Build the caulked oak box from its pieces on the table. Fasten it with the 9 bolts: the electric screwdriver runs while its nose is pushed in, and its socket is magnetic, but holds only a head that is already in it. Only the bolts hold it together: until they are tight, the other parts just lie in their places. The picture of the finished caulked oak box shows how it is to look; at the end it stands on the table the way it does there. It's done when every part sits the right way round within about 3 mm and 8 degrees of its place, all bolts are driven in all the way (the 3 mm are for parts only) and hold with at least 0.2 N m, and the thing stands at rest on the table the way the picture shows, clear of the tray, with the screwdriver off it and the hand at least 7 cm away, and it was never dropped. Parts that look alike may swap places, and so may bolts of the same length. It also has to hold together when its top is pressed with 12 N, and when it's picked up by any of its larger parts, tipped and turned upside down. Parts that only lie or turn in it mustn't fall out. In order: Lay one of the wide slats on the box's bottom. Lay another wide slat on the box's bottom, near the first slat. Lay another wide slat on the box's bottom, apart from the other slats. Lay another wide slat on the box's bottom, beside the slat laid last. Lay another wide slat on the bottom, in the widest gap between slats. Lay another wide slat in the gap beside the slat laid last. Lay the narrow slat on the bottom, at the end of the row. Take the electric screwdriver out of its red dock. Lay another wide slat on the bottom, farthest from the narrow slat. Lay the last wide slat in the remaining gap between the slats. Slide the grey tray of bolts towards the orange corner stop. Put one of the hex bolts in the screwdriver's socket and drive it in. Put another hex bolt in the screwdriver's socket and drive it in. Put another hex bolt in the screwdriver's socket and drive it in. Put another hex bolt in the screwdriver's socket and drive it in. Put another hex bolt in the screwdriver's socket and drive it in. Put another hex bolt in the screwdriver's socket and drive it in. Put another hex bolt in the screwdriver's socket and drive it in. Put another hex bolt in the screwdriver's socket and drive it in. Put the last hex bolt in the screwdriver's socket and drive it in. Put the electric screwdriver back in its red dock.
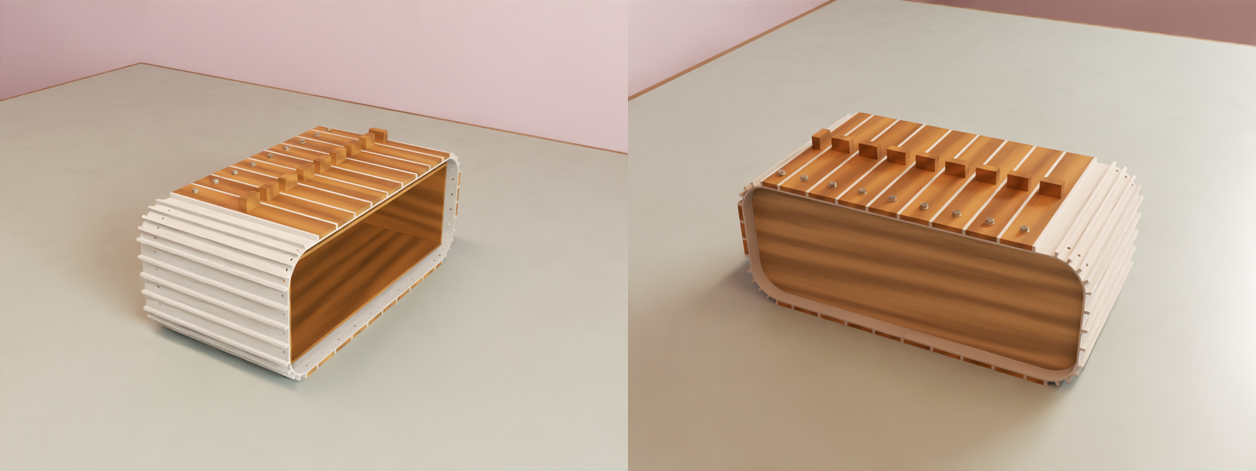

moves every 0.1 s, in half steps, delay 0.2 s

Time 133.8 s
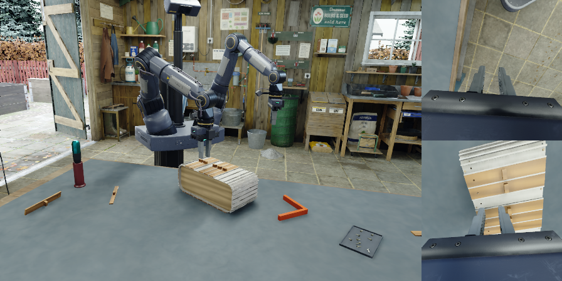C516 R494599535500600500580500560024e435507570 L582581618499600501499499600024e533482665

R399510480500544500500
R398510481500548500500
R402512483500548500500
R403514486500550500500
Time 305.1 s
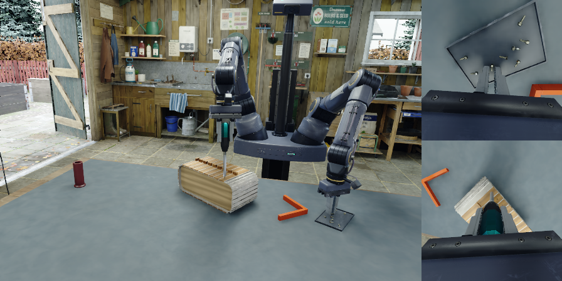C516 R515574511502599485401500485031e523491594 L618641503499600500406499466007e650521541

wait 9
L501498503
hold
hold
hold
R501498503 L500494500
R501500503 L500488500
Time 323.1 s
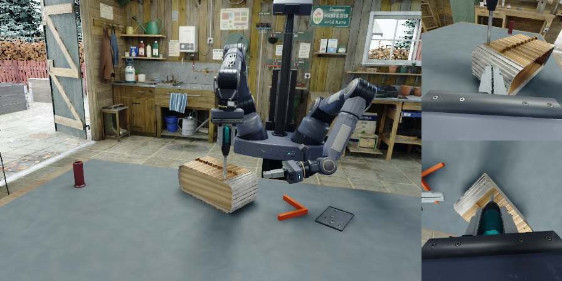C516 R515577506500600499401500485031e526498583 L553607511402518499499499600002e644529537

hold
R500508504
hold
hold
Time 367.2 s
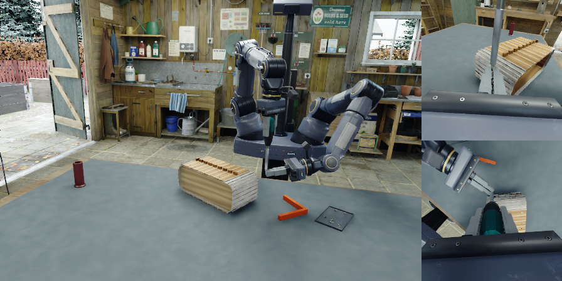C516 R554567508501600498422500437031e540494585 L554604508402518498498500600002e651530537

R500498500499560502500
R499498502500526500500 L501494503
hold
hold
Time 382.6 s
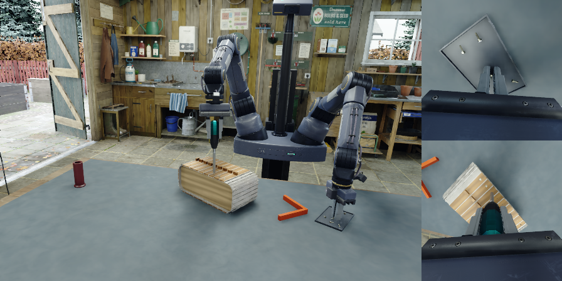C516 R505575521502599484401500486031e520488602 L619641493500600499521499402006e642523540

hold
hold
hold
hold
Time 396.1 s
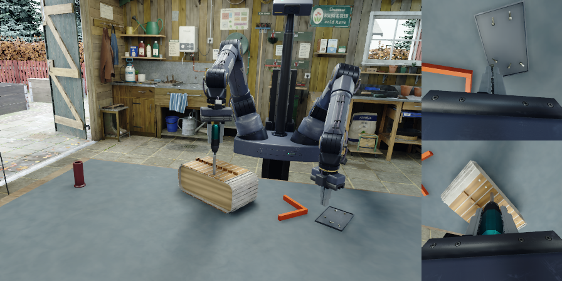C516 R506577516500600498401500486031e522494590 L606628496505600502556499417002e632515545

L461484522516430490500
L463486523520430490500
L463488523522430490500
L460488523525432494500
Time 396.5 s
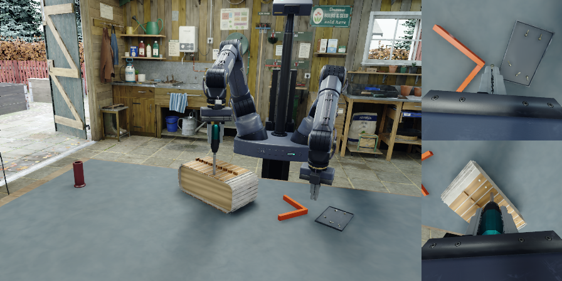C516 R506577516500600498401500486031e522494590 L598624500509598516590499457002e620516547

L459486523529432498500
L461488522532434502500
L459488521532434506500
L458486520533434511500
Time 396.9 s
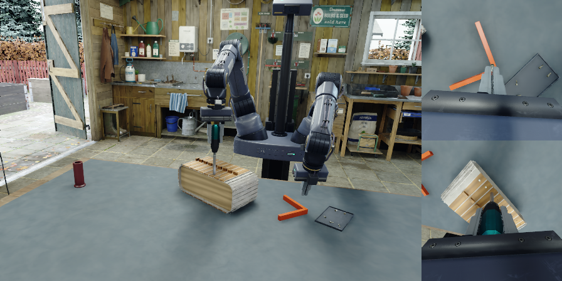C516 R506577516500600498401500486031e522494590 L589621505497592540599498512002e617525543

L458486518533434513500
L457486515531436519500
L456484515531436523500
L455482512527440528500
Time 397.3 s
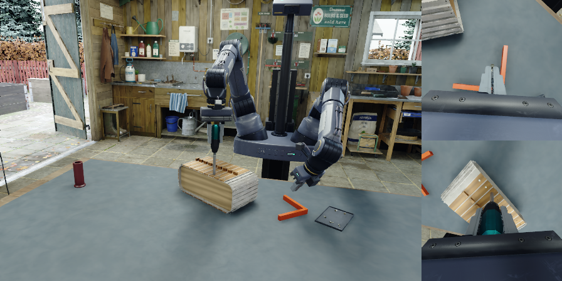C516 R506577516500600498401500486031e522494590 L580619508470580552585498552002e621528541

L454482509525440532500
L455480508523440535500
L454478505520440538500e559496497
L452478504515442540500
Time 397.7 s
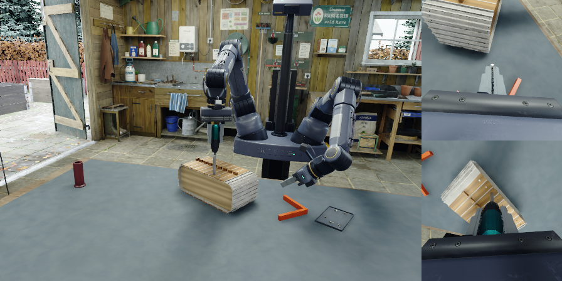C516 R506577516500600498401500486031e522494590 L570616510433559544554499584002e632527539

L453478502511442543500
L458480500506448540500
L462480500503458532500
L470486504500476520500
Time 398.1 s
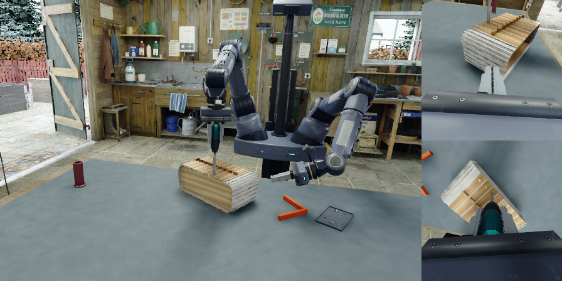C516 R506577516500600498401500486031e522494590 L559611511406531514514499599002e645528538

L478490505498490508500
L487494505
hold
L499500502500500500500
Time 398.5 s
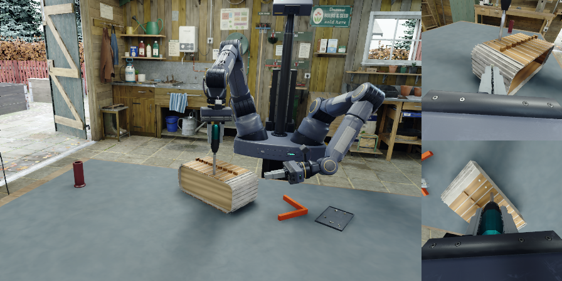C516 R506577516500600498401500486031e522494590 L553608510402519499499499600002e652533536

hold
hold
L501498503
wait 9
R501500503500500500500
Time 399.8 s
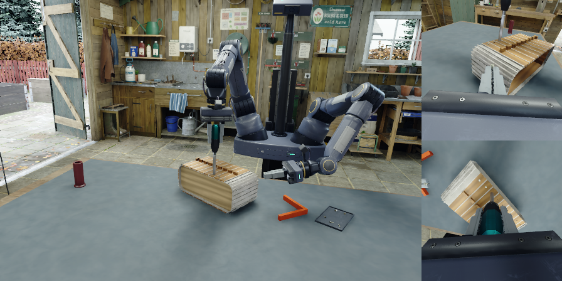C516 R506577516500600498401500486031e522494590 L553608511402519499499499600002e652533536

R505494503501500503500
R515496500501500512500
R525498498503500521500
R534500498505500527500
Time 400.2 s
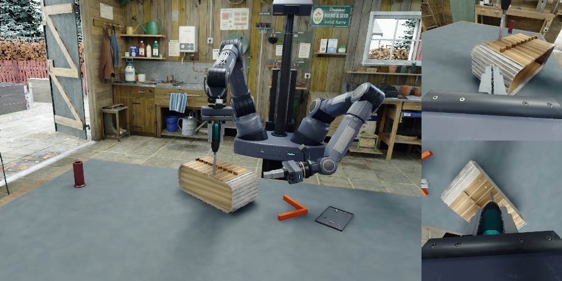C516 R507576516498600498401498486031e523494590 L553608511402519499499499600002e652533536

R537502497504500529500
R537504497506500529500
R536506495506500529500e565510473
R535506496504500529500
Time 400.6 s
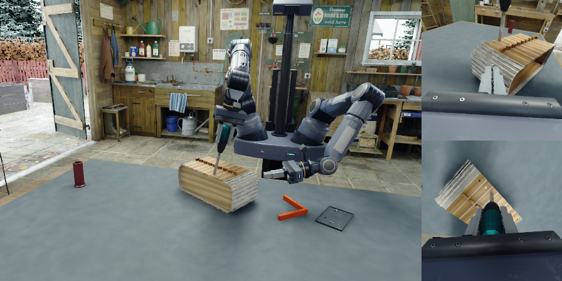C516 R514577515477597502404477485031e533493588 L553608511402519499499499600002e652533536

R532506497503498526500
R521494499502498514500
R512482499501500507500
R522462501499502497500
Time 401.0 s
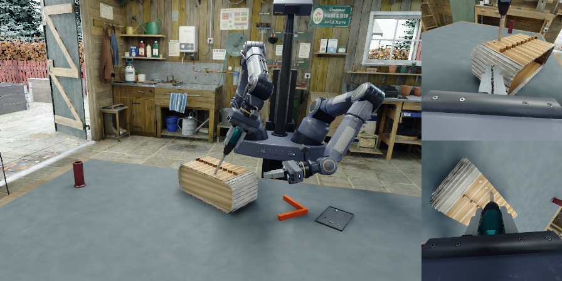C516 R521579513457590505410459483031e546495584 L553608511402519499499499600002e652533536

R543448498497502488500
R568448492497500474500
R584458486495500463500
R592468483493500457500
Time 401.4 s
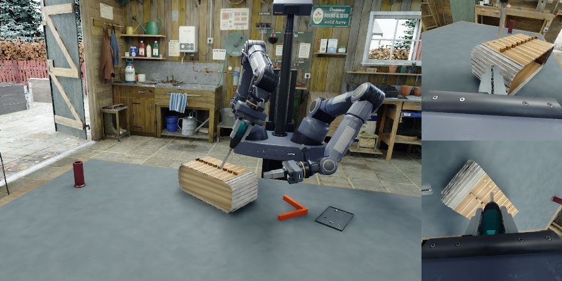C516 R527571513462592504408463485031e548494586 L553608511402519499499499600002e652533536

R594472484492500456500
R586482487493500464500
R568496492495498473500
R543508498
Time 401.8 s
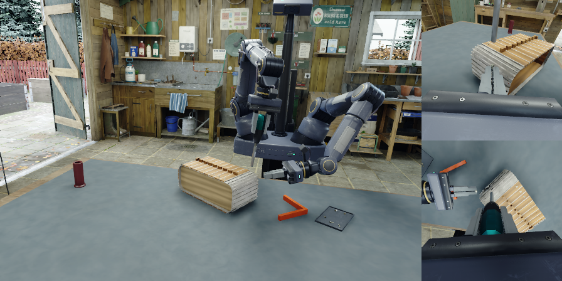C516 R547564509491600500401491486031e544493587 L553608511402519499499499600002e652533536

R517514501500500496500
hold
hold
R498496504498500499500
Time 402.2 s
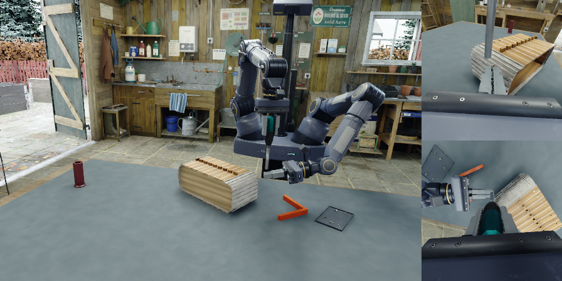C516 R554567508500600499401500485031e544493586 L553608511402519499499499600002e652533536

hold
hold
R501498503
hold
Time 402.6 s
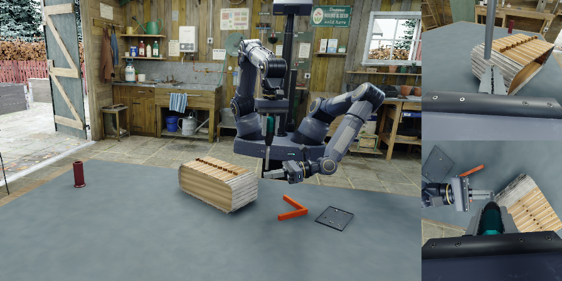C516 R554567508501600498401500485031e544493586 L553608511402519499499499600002e652533536

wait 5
L499498502499500502500
L504494495488500501500
R498498504 L509486486476500500500
L508482488472500498500
L503484493474500499500
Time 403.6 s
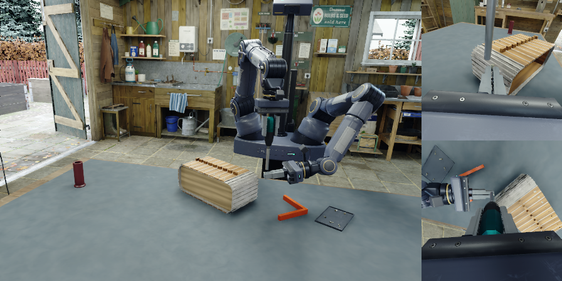C516 R554567508501600498401500485031e544493586 L554607510402518498499503600002e653533536

L499484497485500500500
L500488500
L500492500
L501494498499500502500
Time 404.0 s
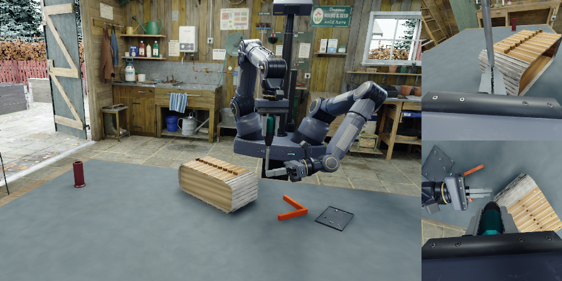C516 R554567508501600498401500485031e543493586 L555604508402518495499519598002e654531537

hold
L501494498504500502500
R498500504502484501500 L500496500513500501500
R497500505502464501500 L498496504522498501500
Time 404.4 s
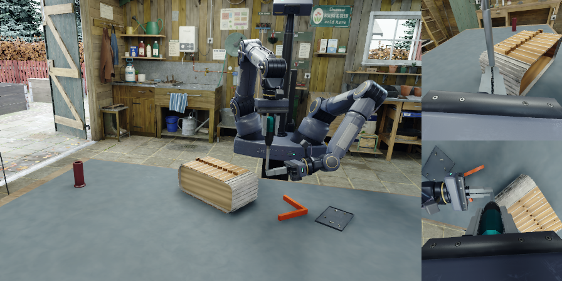C516 R554566508501600497401501485031e543493587 L555604507402518495499520598002e654531537

R497500505502444501500 L499496506523498502500
R499500506502426501500 L499496506522500501500
R498500504502418501500 L498498504515500500500
R498500504502412501500 L498498504508500502500e489500499
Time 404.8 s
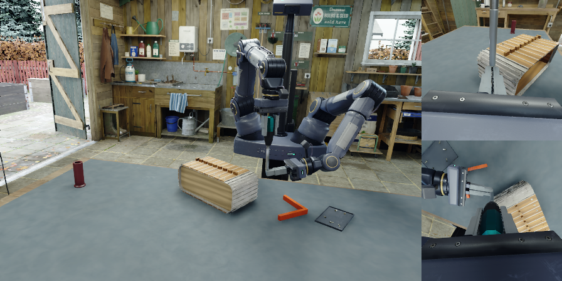C516 R554566508502600497408500461031e541493587 L554604508402519497498507600002e653530537

R500498504502410501500
R501498503502412501500 L501498503
R501498503502422501500
R498498504500440500500 L502500501
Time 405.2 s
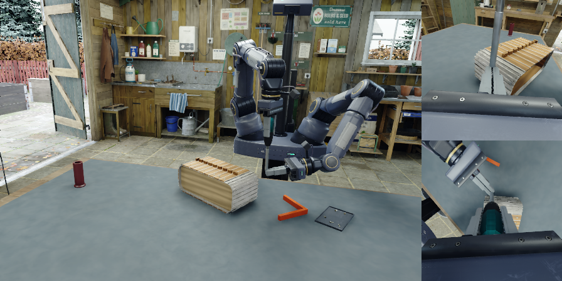C516 R555567508502600498449500414031e537494585 L554603508402518499499499600002e652530537

R498498504500490500500
R498496504502546501500
R500496504501580503500e527492504
R500496504501596503500
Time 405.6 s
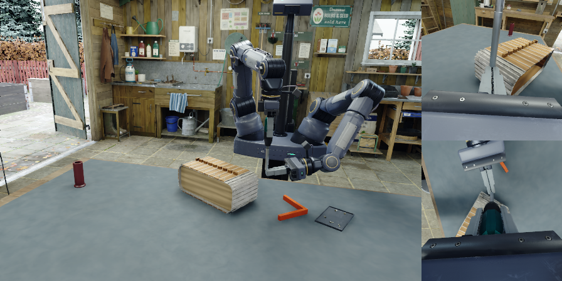C516 R555567508503600499484500401031e534496584 L554604508402518499499499600002e652530537

R500496504502598501500
R500498504502598501500
R500498504502596501500
R500496504502588501500
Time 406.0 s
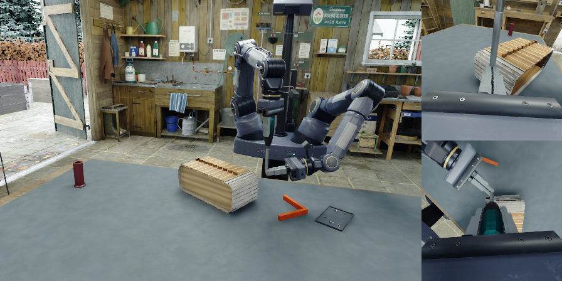C516 R554567508502600498428500431031e539493586 L554603508402518499499499600001e652530537

R500496504502556501500
L499496502
hold
hold
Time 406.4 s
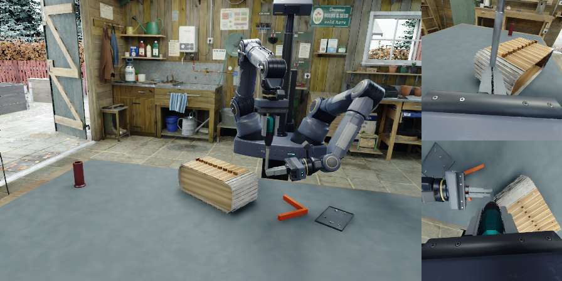C516 R554567508500600497401500484031e543493587 L554604508402518499499499600002e652530537

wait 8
L499498502500500500514
L499498502500500500508
hold
hold
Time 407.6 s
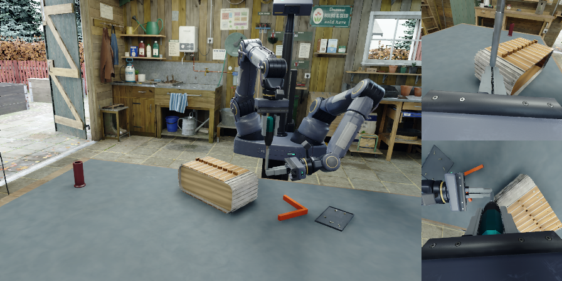C516 R554567508500600497401499485031e544493587 L554603508402518499499499600002e652530537

hold
hold
R499496502
L505500503
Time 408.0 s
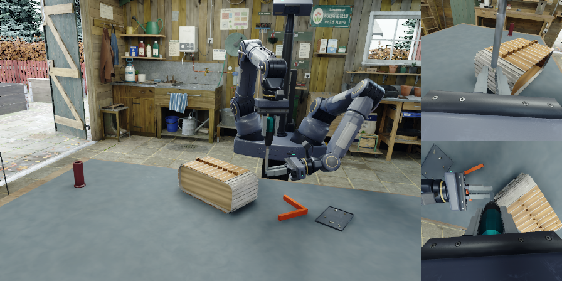C516 R554567508500600498401500485031e544493587 L554603508402518499499499600009e652530537

L512500503
R494494504 L519500502
R483488508 L527500504
R460486515498502499500 L542504500501498494500
